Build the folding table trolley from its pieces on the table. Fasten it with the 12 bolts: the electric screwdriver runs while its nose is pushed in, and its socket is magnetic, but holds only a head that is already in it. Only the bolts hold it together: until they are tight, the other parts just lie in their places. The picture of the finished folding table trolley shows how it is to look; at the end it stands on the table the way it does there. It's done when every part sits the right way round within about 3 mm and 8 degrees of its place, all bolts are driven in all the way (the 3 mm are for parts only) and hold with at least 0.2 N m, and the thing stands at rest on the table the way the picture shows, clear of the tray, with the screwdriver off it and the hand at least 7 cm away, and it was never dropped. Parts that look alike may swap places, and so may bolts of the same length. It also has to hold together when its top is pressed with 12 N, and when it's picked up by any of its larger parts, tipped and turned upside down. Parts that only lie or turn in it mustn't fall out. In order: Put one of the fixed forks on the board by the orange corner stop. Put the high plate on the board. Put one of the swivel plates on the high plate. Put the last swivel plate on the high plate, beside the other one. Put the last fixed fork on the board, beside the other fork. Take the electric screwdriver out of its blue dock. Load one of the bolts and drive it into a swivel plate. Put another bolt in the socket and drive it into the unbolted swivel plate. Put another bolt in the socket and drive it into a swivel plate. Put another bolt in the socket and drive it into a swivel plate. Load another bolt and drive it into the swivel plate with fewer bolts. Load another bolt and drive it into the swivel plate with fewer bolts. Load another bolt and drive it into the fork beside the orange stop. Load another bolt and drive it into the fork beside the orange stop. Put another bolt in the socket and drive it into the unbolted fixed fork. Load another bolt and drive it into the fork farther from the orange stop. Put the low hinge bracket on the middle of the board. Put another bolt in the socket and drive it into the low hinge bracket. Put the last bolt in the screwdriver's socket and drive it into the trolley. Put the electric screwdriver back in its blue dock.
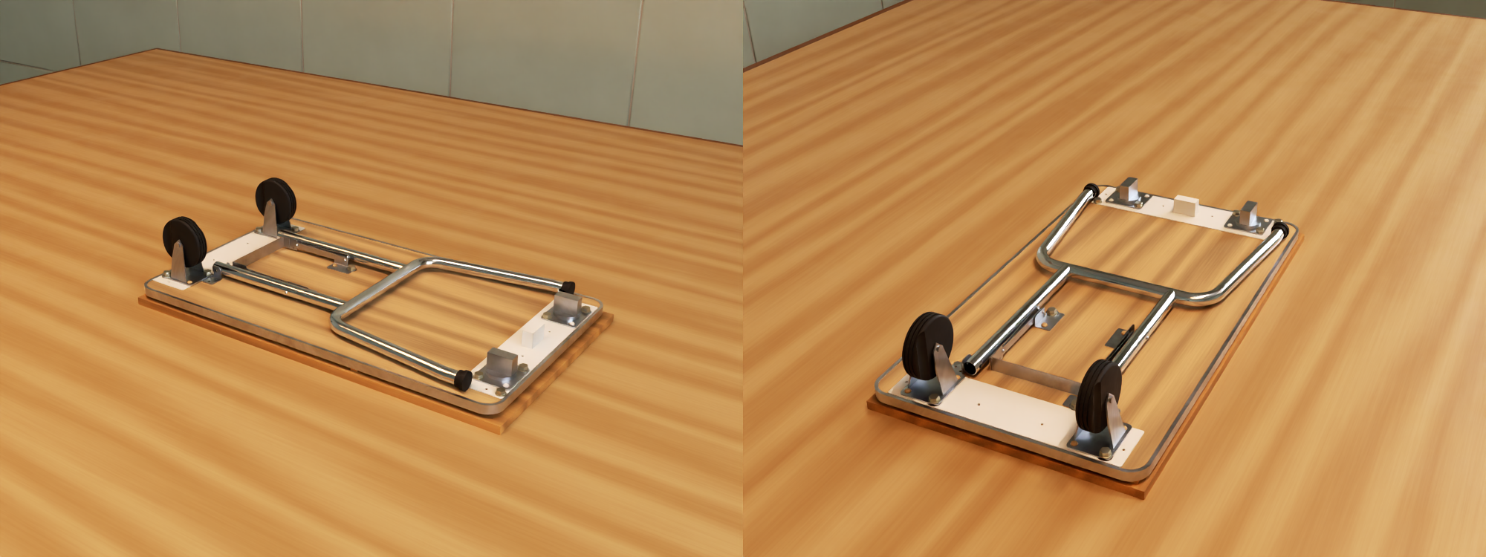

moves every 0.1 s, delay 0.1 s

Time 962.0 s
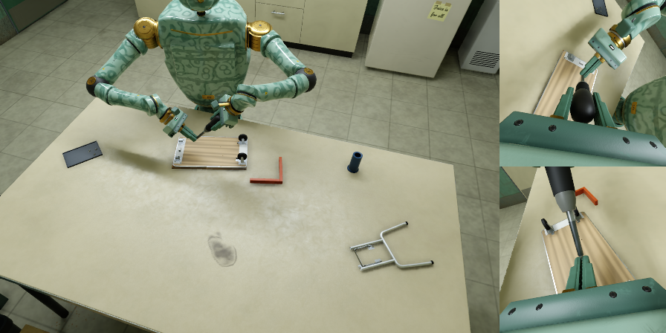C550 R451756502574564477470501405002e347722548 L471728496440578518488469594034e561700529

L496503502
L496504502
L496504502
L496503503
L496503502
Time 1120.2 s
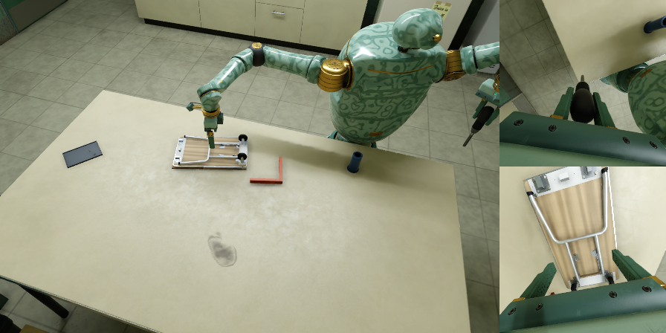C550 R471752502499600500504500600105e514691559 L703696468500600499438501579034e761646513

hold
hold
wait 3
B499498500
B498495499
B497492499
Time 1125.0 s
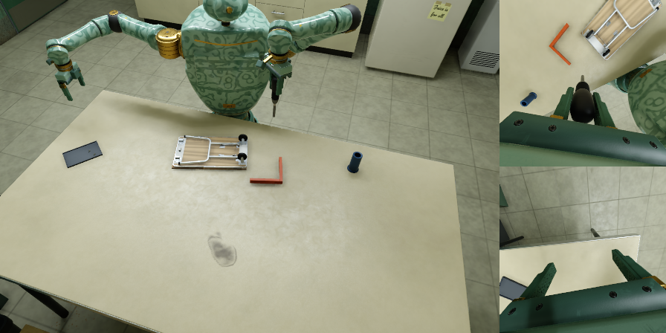C550 R303751575499600500519500598105e355690626 L528696508500600499451501587034e592646545

B489471496
B490474496
B491476497
B492478498
B493481498
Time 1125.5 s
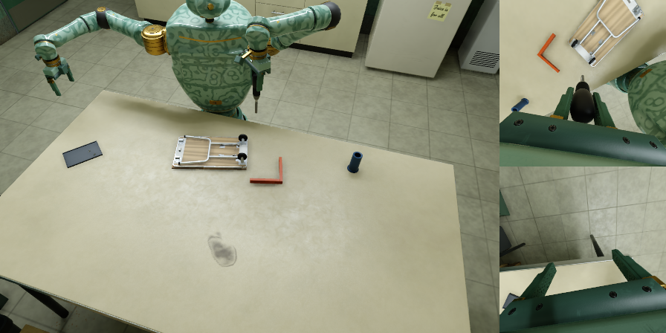C550 R288751584499600500520500598105e340690634 L511696513500600499452501588034e575646549

B494484497
B495486498
B496488499
B496491499
B497494499
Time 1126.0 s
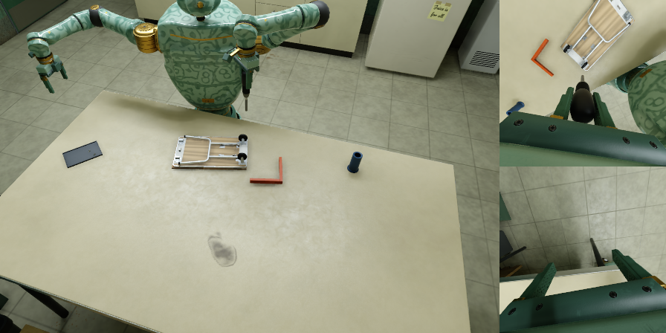C550 R279751588499600500521500598105e331690638 L502696516500600499452501588034e566646552

hold
hold
hold
hold
hold
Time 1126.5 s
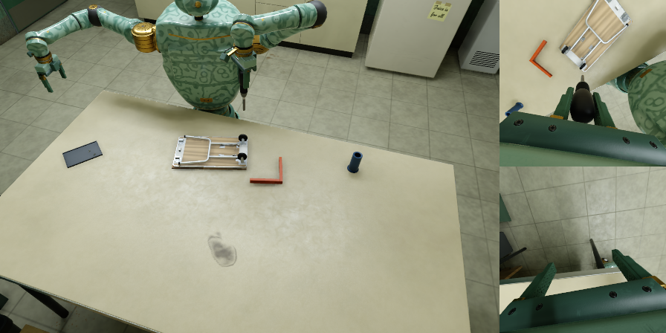C550 R277751590499600500521500598105e330690639 L501696517500600499453501588034e565646552

hold
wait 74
R500500500500500500491
R501500499500498500500
R502500498500496500476
R503501495500492500500
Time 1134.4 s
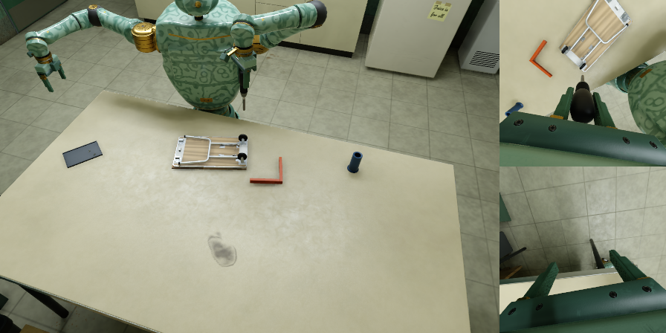C550 R277751589499600500520500598096e330690639 L501696517500600499453501588034e565646552

R505501493500488500468
R507501491500485500500
R508502489500483500474
R508503488500482500500
R508504488500481500494e498502497
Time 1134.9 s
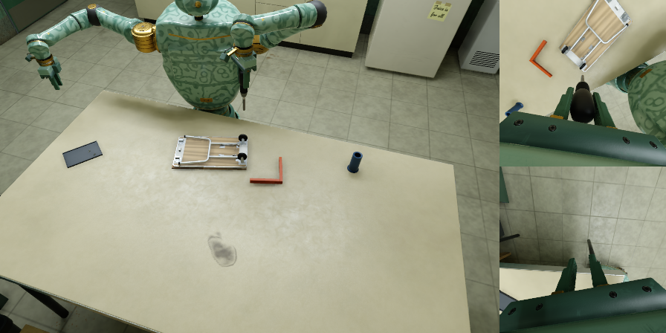C550 R280752585499600500497500600015e329689638 L501696517500600499453501588034e565646552

R508503487500481500500
R508502487499482500500
R508502487499482500500
R508502488500481500500
R507502488500481500500
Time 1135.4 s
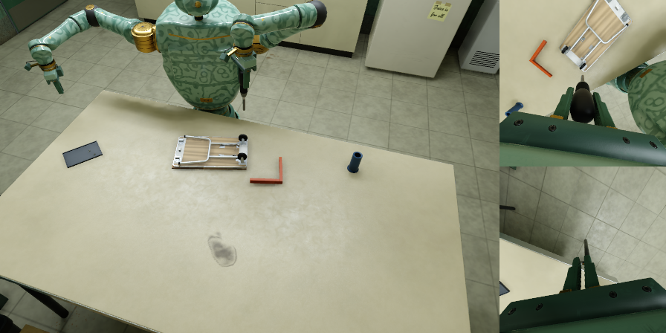C550 R285754578499600500463500593008e328688636 L501696517500600499453501588034e565646552

R507502487500482500500
R508503488500482500500e497502494
R508503488500482500500
R507502488500481500500
R507502488500481500500
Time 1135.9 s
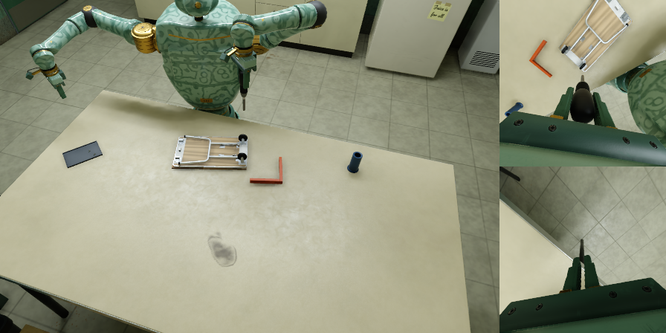C550 R289755572499600500433500574008e326688632 L501697517500600499453501588034e565646552

R508502489499482500500
R508502488499482500500
R507502487500482500500e496502493
R507501487500482500500
R508502488500482500500
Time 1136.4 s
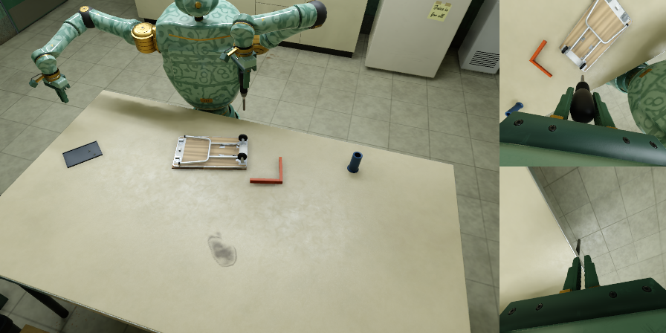C550 R293757565499600499411500546008e324687628 L501696517500600499453501588034e565646552

R509503488500481500500
R508502487500481500500
R507500487500481500500
R507500488500482500500
R507502489500482500500e497503493
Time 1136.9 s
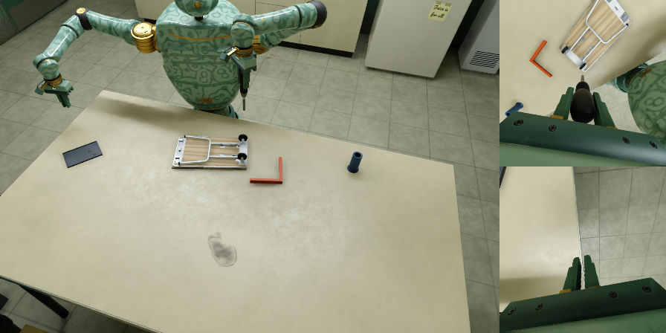C550 R297758558499600499401500513008e322687624 L501696517500600499453501588034e565646552

R508503488500481500500
R508503488500481500500
R508502487500482499500
R509502487500482499500
R508502487499482500500
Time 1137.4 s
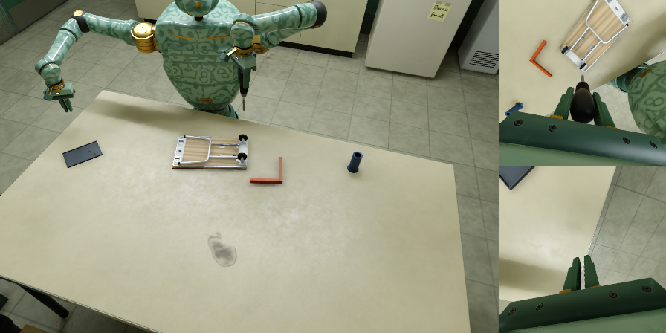C550 R301759551500600499403500478008e320687619 L501696517500600499453501588034e565646552

R508502487499481500500
R508502486500481500500
R508502486500482500500
R509502487500482500500
R509502488500481500500
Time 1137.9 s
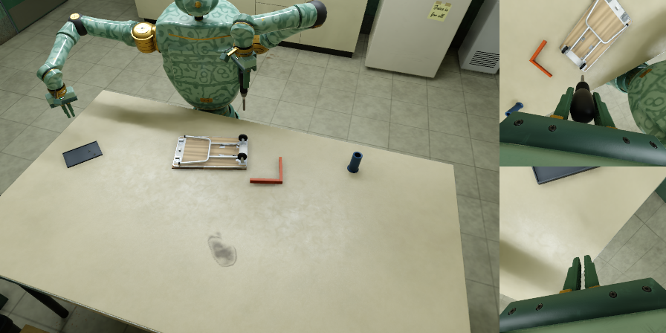C550 R305761544501600499416500445008e318688612 L501696517500600499453501588034e565646552

R509502488500481500500
R508501488500482500500e498506491
R508501488500482500500
R507502488499481500500
R507503488500481500500
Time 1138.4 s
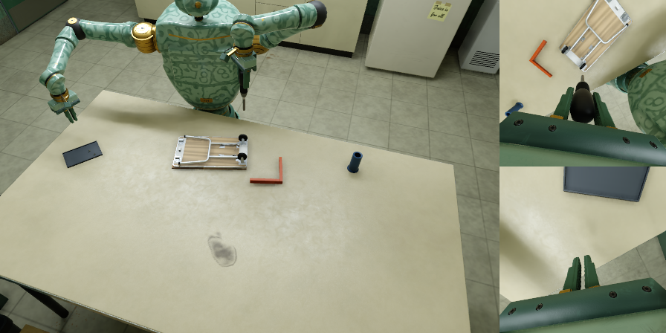C550 R310762537501600500440500420008e317690607 L501696517500600499453501588034e565646552

R507502488500482500500
R507502487500482500500
R507502487500482500500
R507502487500481500500
R507502488499481500500
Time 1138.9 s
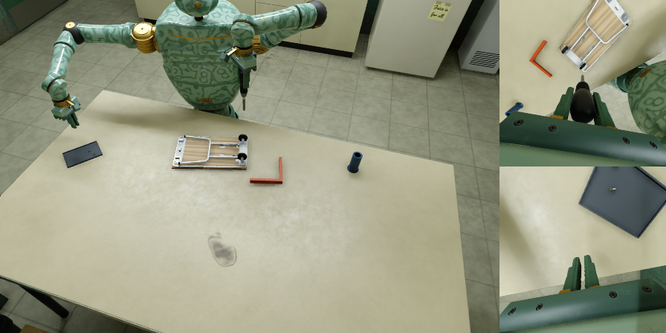C550 R313763529501600500472500404008e317691600 L501696517500600499453501588034e565646552

R508503488499482500500
R508502488500482500500
R508502488500481500500
R508502488500481500500
R508503487500482500500
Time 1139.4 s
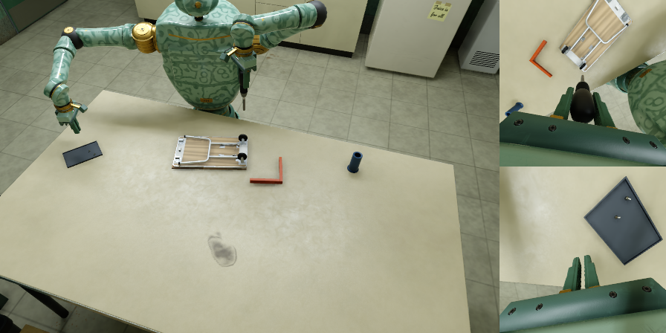C550 R317765522501600500507500400008e316693593 L501696517500600499453501588034e565646552

R508503487500482500500
R508503488500481500500
R509502488500481500500
R509502488500482500500
R508501487499482500500
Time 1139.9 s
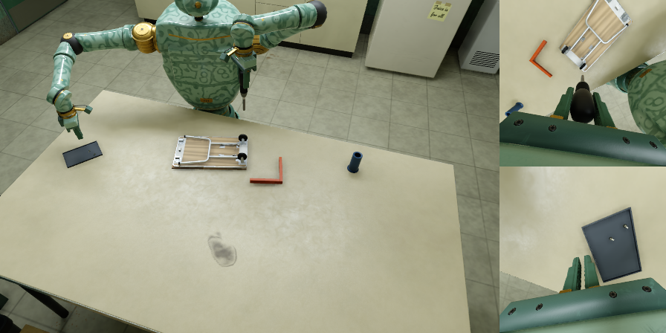C550 R322767515501600501541500409008e317696586 L501696517500600499453501588034e565646552

R508502487499482500500
R508502488500481500500
R507502488500481500500e503500486
R507502487500482500500
R508501488500482500500
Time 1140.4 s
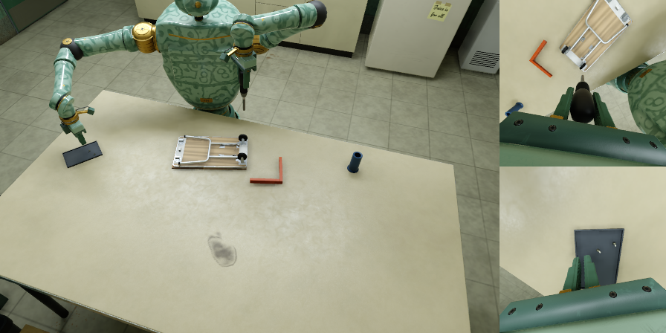C550 R326768508501600501570500429008e318698579 L501696517500600499453501588034e565646552

R508502488500482500500
R507501488499483500500
R505501491500485500500
R504501494500489500500
R502501496500494500500
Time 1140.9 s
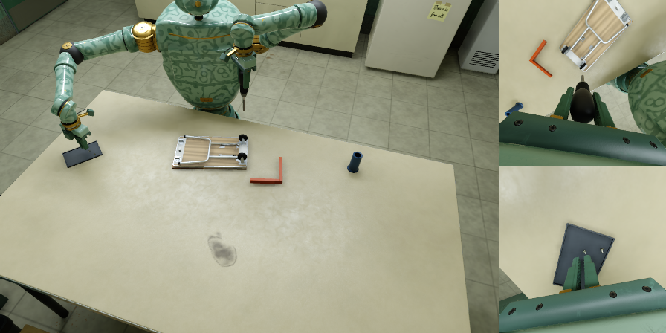C550 R330769502501600501589500455008e320699572 L501696517500600499453501588034e565646552

R501500498500497500500
hold
hold
hold
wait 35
R500501500499499500500
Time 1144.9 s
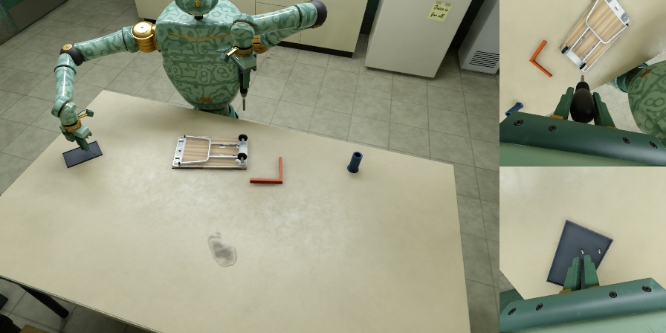C550 R331769500501600502592500460008e321700571 L501696517500600499453501588034e565646552

R500502500499498500500
R501504500500496500500
R502507500500495500500e500496497
R502509500499495501500
R501508500499496501500e500496498
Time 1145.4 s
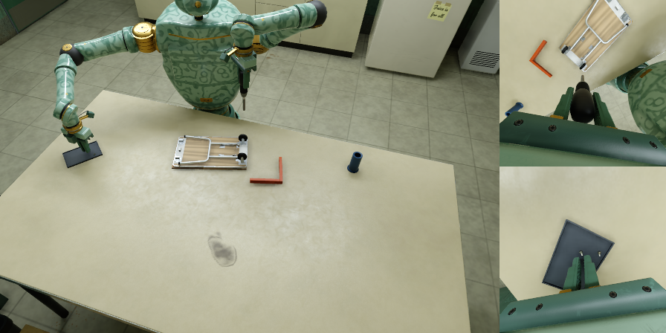C550 R331772500501600501594499466008e321699570 L501697517500600499453501588034e565646552

R500507501
R500505500
R500505500
R499503500
R499501500
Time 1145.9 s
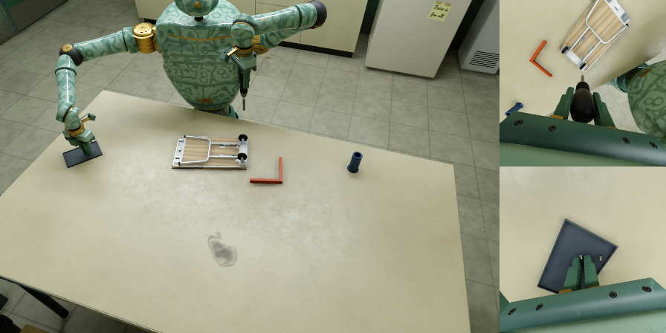C550 R332776500500600500595500469008e321699569 L501696517500600499453501588034e565646552

hold
hold
R499501500500499500497
hold
hold
R500501501
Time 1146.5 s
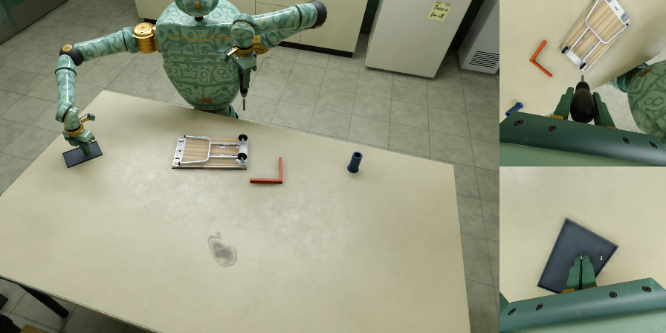C550 R331776500501600500595500470002e321699569 L501696517500600499453501588034e565646552

hold
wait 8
R500498500 L498501499500500502500
R501495500 L496504497500500504500e505510494
R504490500500502499500 L493510495500500508500
R510486500500503498500 L490515493500500512500e512525490
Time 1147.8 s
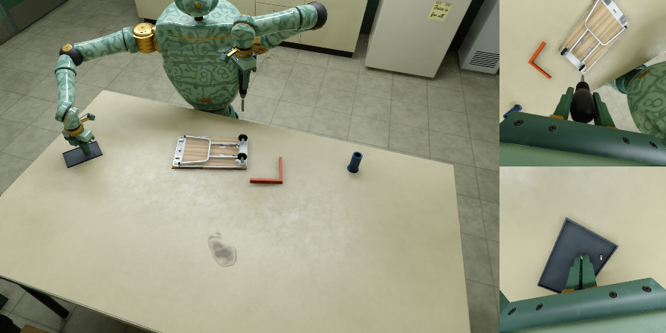C550 R331775500500600500595500470002e321698569 L500697516497600499453499588034e566648551

R520486500500506497500 L487520492501500515500
R530489501501510495500 L486522491501500517500
R541491502501513493500 L485523490501500519500
R547493503501514491500 L485523489501501519500
R550494503502515490500e503499493 L485522489501500518500
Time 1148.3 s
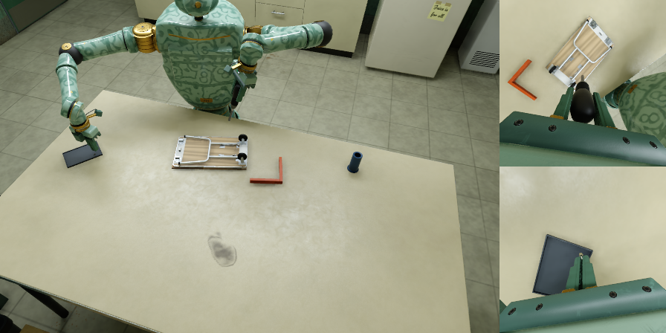C550 R344769500508600501589493456003e321697569 L493708511470595500455485588034e573663547

R550495503502515490500 L485521489500500518500
R551494503502516491500 L485521489500500519500
R552493503503516491500 L486521489501500519500
R553492501504515490500 L487518489501500517500
R553492501504515490500 L488515491500500515500
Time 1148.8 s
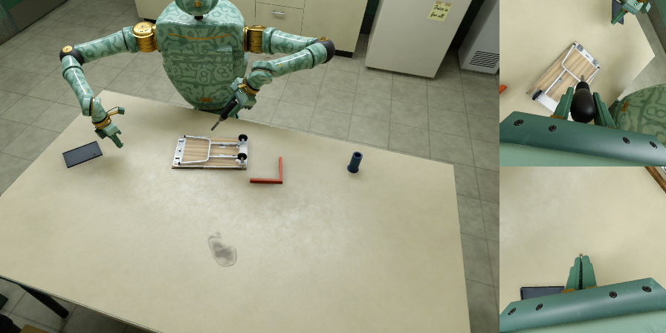C550 R371766502524597500571482432002e323699564 L485721505440580502463470588034e577679545

R552492500504515490500 L492511494500500511500
R551492499504515490500 L496506497500500507500
R551493499505515490500 L498502499
R551494499506514490500e513508479
R551494500507514490500 L500499501
